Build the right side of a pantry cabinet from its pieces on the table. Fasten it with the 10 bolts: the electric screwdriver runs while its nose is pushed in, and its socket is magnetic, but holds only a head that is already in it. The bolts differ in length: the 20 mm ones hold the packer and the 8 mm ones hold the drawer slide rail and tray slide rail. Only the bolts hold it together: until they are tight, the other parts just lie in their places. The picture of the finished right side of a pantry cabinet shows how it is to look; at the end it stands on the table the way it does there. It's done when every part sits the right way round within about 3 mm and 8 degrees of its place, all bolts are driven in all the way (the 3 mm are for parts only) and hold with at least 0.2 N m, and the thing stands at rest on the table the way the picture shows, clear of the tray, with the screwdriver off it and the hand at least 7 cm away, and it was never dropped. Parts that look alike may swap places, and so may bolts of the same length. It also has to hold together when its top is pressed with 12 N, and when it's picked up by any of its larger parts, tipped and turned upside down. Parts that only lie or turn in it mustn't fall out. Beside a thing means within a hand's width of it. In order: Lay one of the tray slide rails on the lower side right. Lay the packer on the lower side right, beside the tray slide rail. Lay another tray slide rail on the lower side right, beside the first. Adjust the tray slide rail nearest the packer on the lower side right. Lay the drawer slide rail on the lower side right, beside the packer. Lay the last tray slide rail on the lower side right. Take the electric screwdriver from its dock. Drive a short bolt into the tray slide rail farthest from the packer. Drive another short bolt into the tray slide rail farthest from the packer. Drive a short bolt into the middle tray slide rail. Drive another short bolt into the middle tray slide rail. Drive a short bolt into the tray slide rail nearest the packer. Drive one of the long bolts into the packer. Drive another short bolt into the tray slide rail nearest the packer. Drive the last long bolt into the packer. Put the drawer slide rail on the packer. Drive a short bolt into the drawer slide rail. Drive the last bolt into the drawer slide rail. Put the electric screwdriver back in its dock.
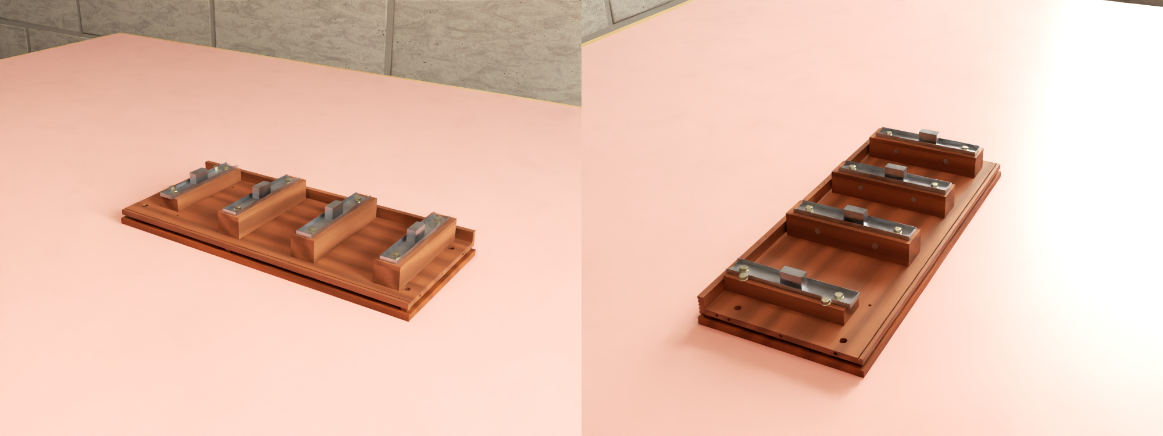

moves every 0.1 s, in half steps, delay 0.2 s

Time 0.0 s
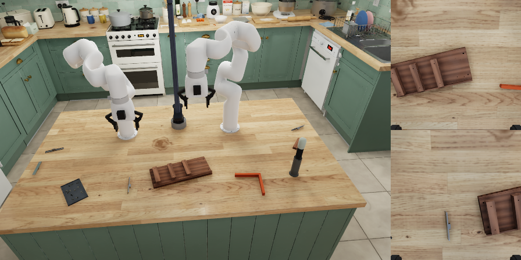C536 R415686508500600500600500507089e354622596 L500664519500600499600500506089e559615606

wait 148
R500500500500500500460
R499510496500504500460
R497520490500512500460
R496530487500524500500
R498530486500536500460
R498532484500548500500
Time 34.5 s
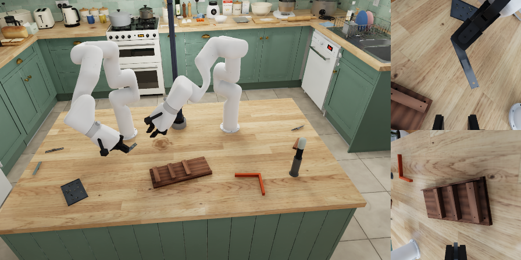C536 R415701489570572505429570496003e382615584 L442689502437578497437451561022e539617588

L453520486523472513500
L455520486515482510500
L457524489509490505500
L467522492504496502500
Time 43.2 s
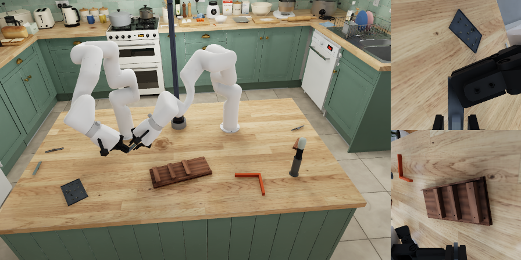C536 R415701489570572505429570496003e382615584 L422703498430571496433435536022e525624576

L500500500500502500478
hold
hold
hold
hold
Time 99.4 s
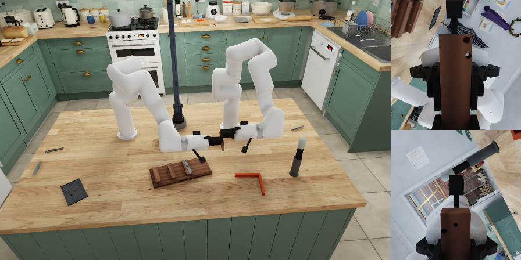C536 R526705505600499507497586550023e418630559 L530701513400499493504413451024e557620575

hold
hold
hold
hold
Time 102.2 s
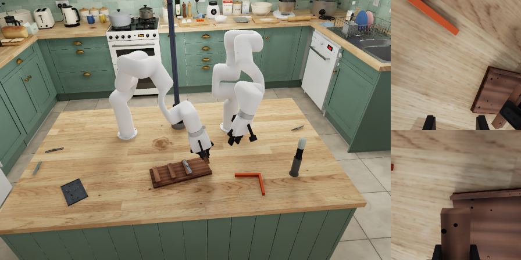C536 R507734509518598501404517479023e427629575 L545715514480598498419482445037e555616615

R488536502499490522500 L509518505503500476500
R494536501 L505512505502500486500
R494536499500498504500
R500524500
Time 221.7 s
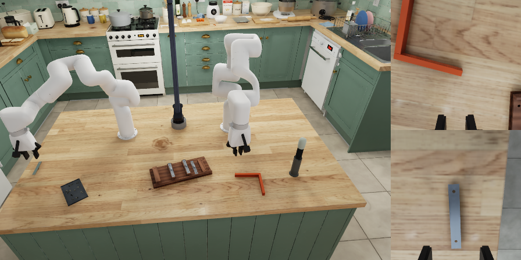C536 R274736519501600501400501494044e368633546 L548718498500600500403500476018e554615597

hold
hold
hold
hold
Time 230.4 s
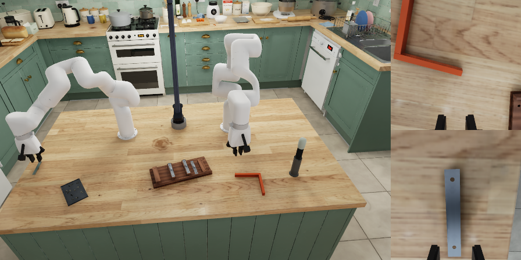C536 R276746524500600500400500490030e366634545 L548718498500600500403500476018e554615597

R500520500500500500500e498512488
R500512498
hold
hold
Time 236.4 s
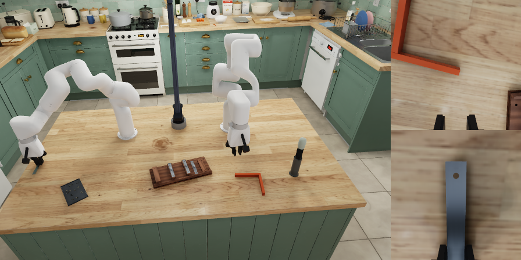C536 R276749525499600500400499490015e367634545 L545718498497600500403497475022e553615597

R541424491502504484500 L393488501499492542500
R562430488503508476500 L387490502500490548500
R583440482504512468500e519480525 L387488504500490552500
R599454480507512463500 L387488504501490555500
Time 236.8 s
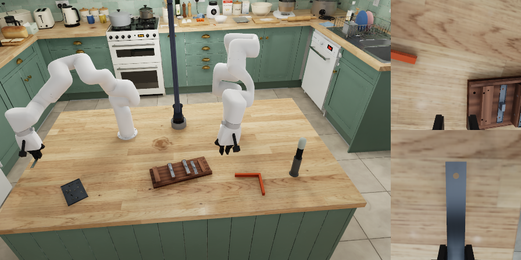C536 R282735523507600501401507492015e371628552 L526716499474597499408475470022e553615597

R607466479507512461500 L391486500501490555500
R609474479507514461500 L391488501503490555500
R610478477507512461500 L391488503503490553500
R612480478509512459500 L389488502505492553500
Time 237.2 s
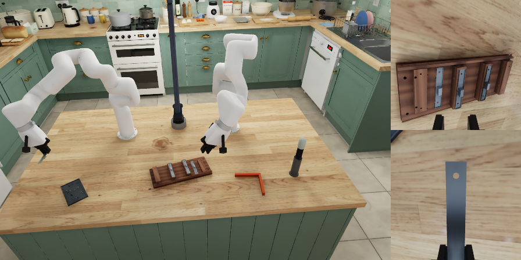C536 R302726519531595502405531502015e374625557 L503713499441581497425444464022e551615594

R610478477509512459500e505502495 L389488502505492553500
R610476477511512459500 L387488500505492555500
R605476479511510461500 L387486500505494555500
R608476477511510459500 L387486498505496555500e448520447
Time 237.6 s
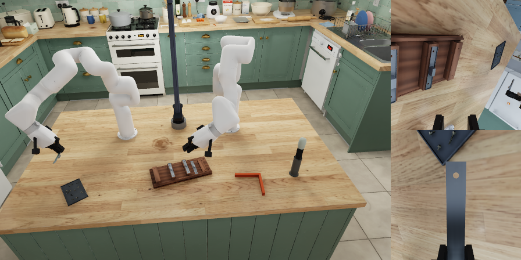C536 R324721515555584504417554512015e376624557 L480711500417555496452423458022e545617587

R608476477511510459500 L387484500507496553500
R607478479513510461500 L391484501506496549500
R609476479513508461500 L393486503505496543500
R607474479513508461500 L401488504504498533500
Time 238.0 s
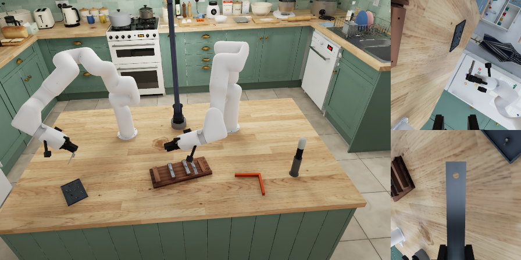C536 R346716511575566506435573523015e376624557 L457708499403522495483414453022e535621576

R607474479515508462500e510506487 L409488503503500523500
R609474481515506460500 L421492500502500514500
R610474488515504460500 L444496499
R605472495515506462500 L468500496
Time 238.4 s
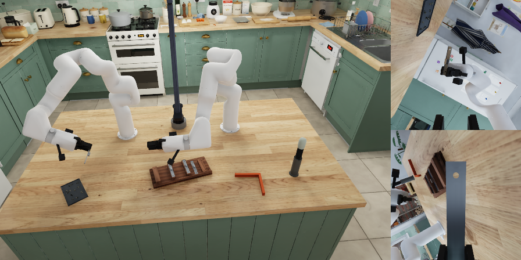C536 R368711506590543507457584534015e378624556 L437705500400502495501413450022e527627570

R609472498515506464500 L486500498
R609474499515504464500
R607476501512502467500 L500502500
R602478503509502475500
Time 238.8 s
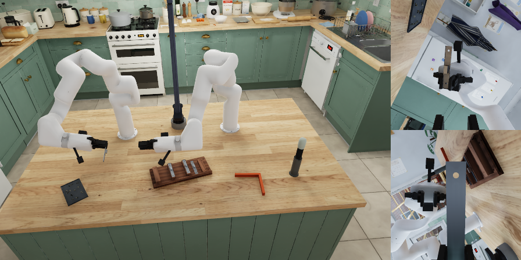C536 R390705505598518507481588544015e381624556 L431705499400500495503413450022e525628569

R600480504508502483500
R582484504505502491500
R562492504
R536498500
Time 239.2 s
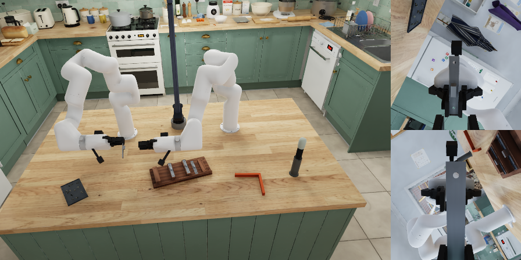C536 R410701506600501507495587550015e384621561 L431705500400500495503413450022e525628569

R516500500
hold
hold
hold
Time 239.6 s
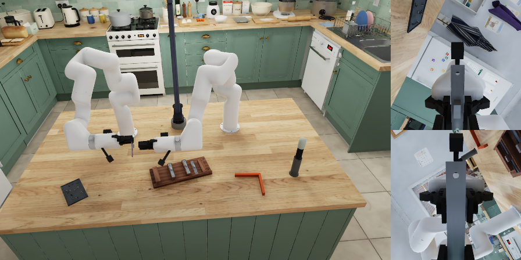C536 R417700506600500507496586550015e384620563 L431705499400500495503413450022e525628569

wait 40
L492500501500498500500
L482498502
L473496503500498500500
L474498499500496498500
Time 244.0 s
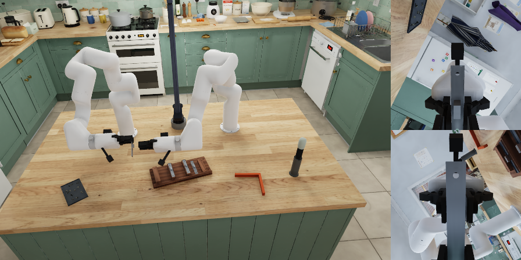C536 R417700506600500507496586550015e384620563 L430705499400500494503413450022e525628569

L474500497500496498500
L476498499
L486500496500498500500
L494498497
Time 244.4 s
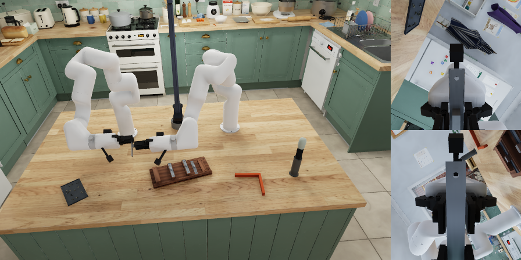C536 R417700506600500507496586550015e384620563 L425705499400501492503413450022e523628569

hold
L500500502500500500478
hold
hold
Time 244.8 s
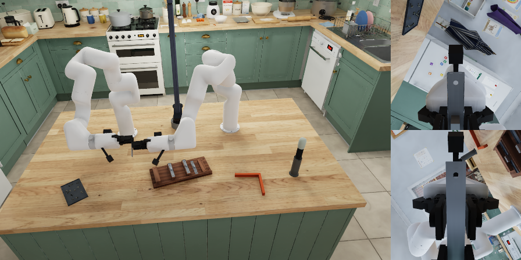C536 R417700506600500507496586550015e384620563 L423705499400501492504413450022e523629569

hold
hold
hold
hold
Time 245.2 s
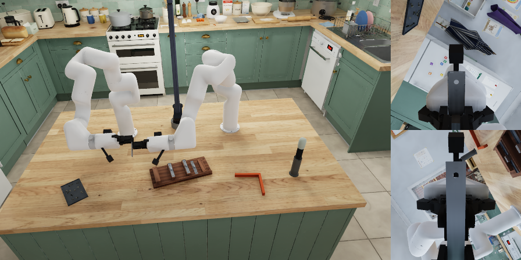C536 R417700506600500507496586550015e384620563 L423704499400501492504413450007e523629569

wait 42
R500500500500500500515
hold
hold
hold
L500500500
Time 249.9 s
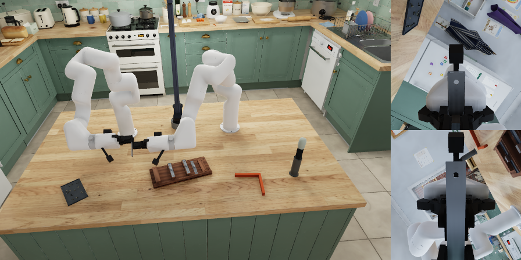C536 R417700506600500507496586550019e384620563 L423704499400501491504413450007e523629569

hold
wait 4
R498500500 L502500500
R486500498 L512502500
R470502496500500500480 L526504501
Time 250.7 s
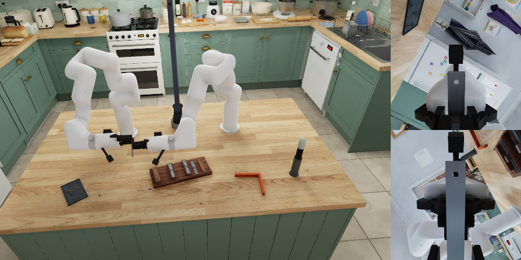C536 R417700506600500507496586550030e384620563 L424705499400501491504413450007e523629569

R454504498e499510476 L526510499499500494500
R447506503502500502500 L516518498498500486500
R432512510503500510500 L508520499497502473500
R419522518505500521500 L509518495497502463500
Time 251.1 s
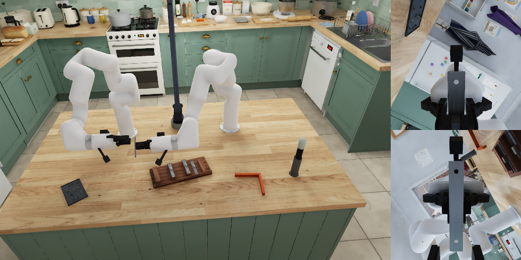C536 R410701506600501507496586550026e384622560 L428706499400503491501413451007e524628570

R408530527508500533500 L507512495496502451500
R405534535512502546500 L508518499496504439500
R397536532513504556500 L508516499492506435500
R398538524514506562500 L513518496492506433500e486494529
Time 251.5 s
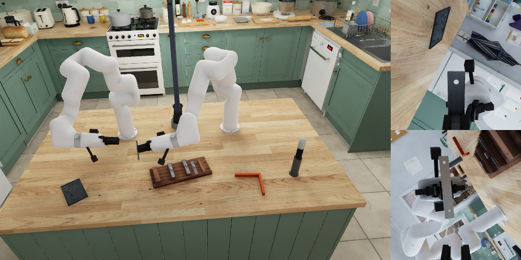C536 R396705510599513507485583553009e381622561 L429710498404525493481414452007e525625574

R403542506514506564500 L515526496494506433500
R407542486514510564500 L517528494496508435500
R416544463512512566500 L523540493496510433500
R425540442510514566500 L525546491498510435500
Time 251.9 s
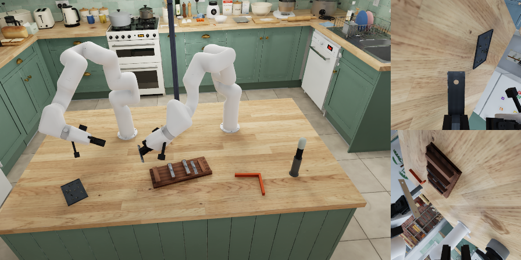C536 R373714514583555506454562564009e379617575 L432714498428569495438433458007e522624580

R439540420508514565500 L527552491500512434500
R445536404506516567500 L533556490502512434500
R456536400506518565500 L535556492501512442500e436546492
R462534401502518563500 L533556492502510452500
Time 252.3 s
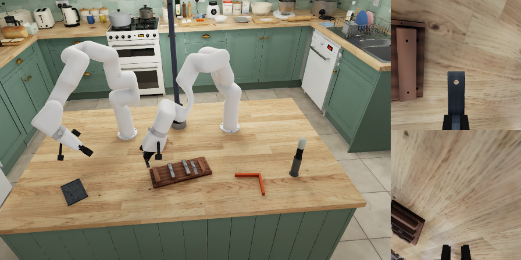C536 R359721504557582504441537572009e380617576 L436722496460592497415462464007e516628579

R470540404499516558500e544518439 L525554493502508464500
R476542416496514548500 L517546494503504476500
R482542437498510534500 L510540497501502488500
R491538463497506522500 L506536501
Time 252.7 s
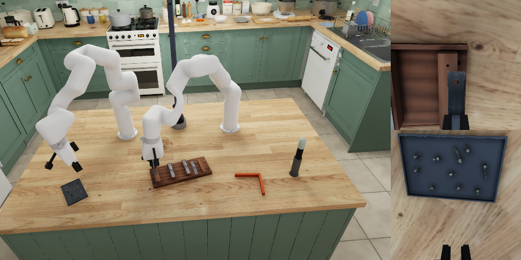C536 R349730482514599502441507581009e389621563 L443735494496600500405496470007e503638576

R498524484499504512500 L500522500
hold
hold
R500500500
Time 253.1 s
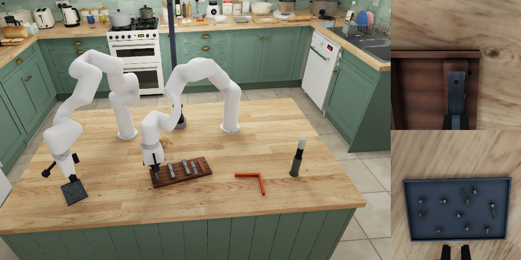C536 R348736476501600501445500583009e392624557 L444741494499600501404500471007e502640575

hold
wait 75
R500500498500498500500 L502502500
R499502494500494500500 L502510500
R498504488500484502500 L502514500
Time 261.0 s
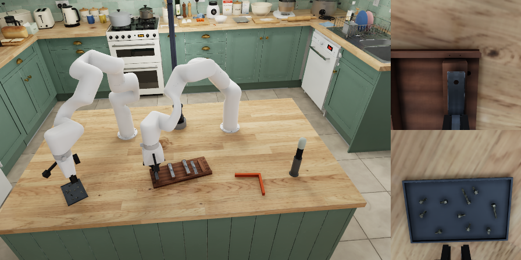C536 R348736476500600501445500583009e392624557 L444741494499600501404499471007e502640575

R496506487502472502500 L502512502
R494506487501462504500 L500506500
R496506487503450504500
R496506487503442504500
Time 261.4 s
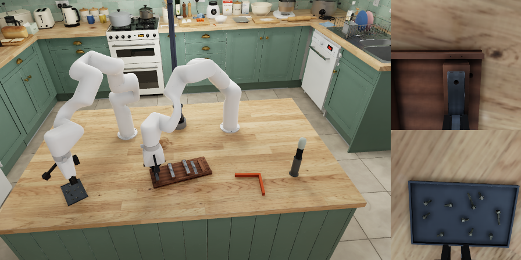C536 R347737473499600501433499574009e392625554 L444743494499600501404499471007e501641575

R496506487505438505500
R493506489505438505500
R498506488505438505500
R496504487505436505500
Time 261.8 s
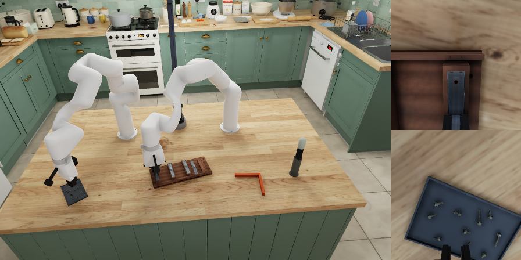C536 R346738471495600503409494542009e391626552 L444743494499600501404499471007e501641575

R497506490508438503500
R496506487510436503500
R496506487510438503500
R495506489510440503500
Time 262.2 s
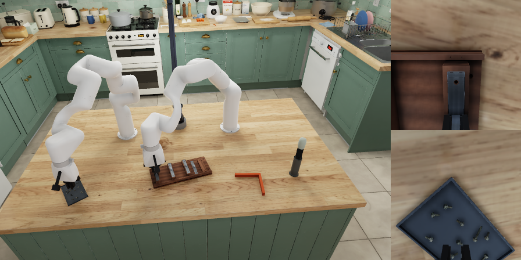C536 R346739468490599504400490497009e390627550 L444743494499600501404499471007e501641575

R496504487510440501500
R498506488512438501500
R497508490512436501500
R495508489512438501500e501508488
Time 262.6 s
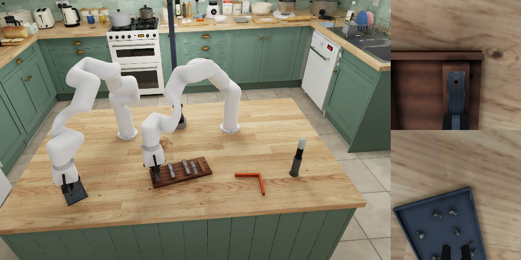C536 R345740466486599506412491454009e389629548 L444743494499600501404499471007e501641575

R495508489512440501500
R497510490512446501500
R497510490510454501500
R497510492508464501500
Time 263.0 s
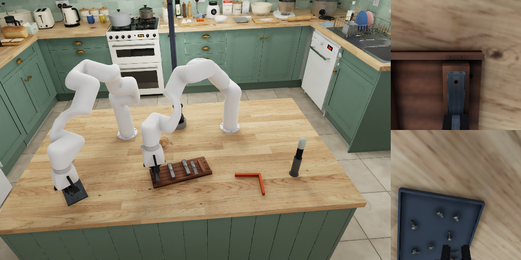C536 R344742464482598508440495420009e388631545 L444743494499600501404499471007e501641575

R499514496506476501500
R497518496504488500500
R500524496
R500526500500498500500
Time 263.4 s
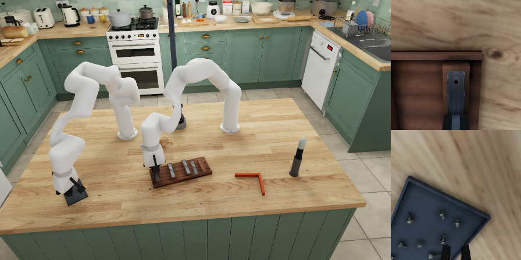C536 R343745463479597509460500408009e387633543 L444743494499600501404499471007e501641575

hold
R500504500
hold
hold
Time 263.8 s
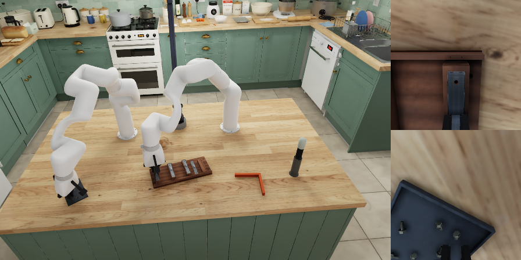C536 R343749463479597509461500408009e387634542 L444743494499600501404499471007e501641575

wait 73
L500500500500500500514
L500500500500500500513
hold
hold
hold
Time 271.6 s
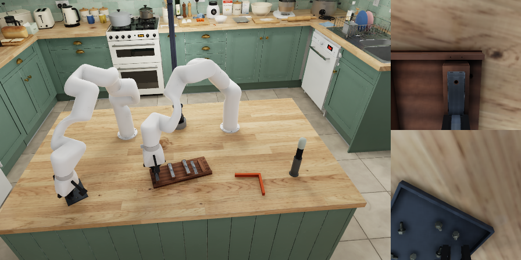C536 R343749462479597509461500408009e387634542 L444743494499600501404499471012e501641575

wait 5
L500498500
R500504500500504500500 L500482500
R500510502500506500500 L504464499500500500536
R500512502500506500500 L519446496500498500500
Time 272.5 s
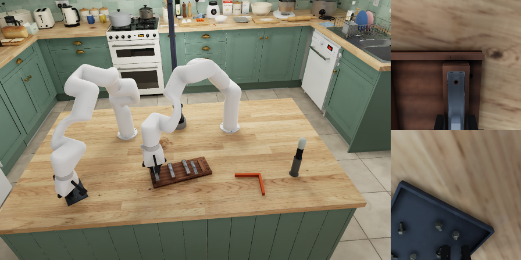C536 R343749462479597509461500408009e387634542 L444743494499600501404500471020e501641575

R500510502 L541440497500494500500
R500508500 L569442499500490500500
R500506500 L591450501500486500500
R500506500 L604462503502482498500
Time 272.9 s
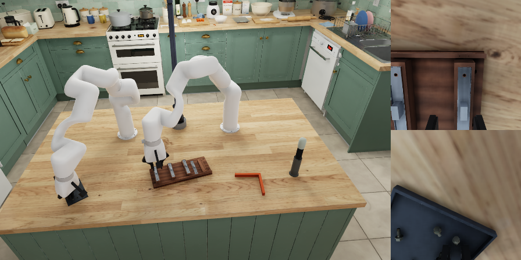C536 R343751462479597509458500409009e387635541 L450732494499600500405499468042e508633578

L606464507502478498500
L606468505500476498500
L611470502500474500500
L611470500500474500500
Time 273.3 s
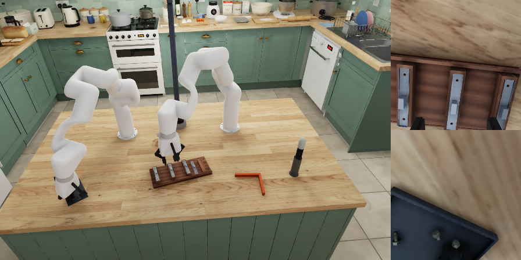C536 R343751463479597509458500409009e387635540 L471724495499600501410499456056e521624583

L611468500500474498500
L607468501502476498500
L605468501502476498500
L611466498500474500500
